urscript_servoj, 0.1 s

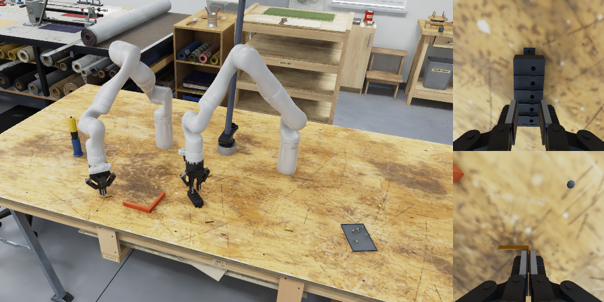R joints 2 45 12 94 -13 42 60, 563 -378 43, 0 1 -100, 70 -72 0, 1. L joints 45 41 6 93 -6 46 98, 440 0 75, 0 0 -100, -72 69 0, 22. Camera 1671 512 1078, -81 -25 -53, -31 95 3
servoj([0.0280, 0.7789, 0.2067, 1.6441, -0.2238, 0.7400, 1.0558]) # right
rq_move(253) # right
servoj([0.7831, 0.7201, 0.1134, 1.6211, -0.1045, 0.8075, 1.7077]) # left
rq_move(189) # left

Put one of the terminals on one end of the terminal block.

servoj([0.0356, 0.7541, 0.2129, 1.6415, -0.2180, 0.7671, 1.0436]) # right
rq_move(255) # right
servoj([0.7859, 0.7060, 0.1358, 1.6366, -0.1535, 0.7940, 1.6030]) # left
rq_move(208) # left
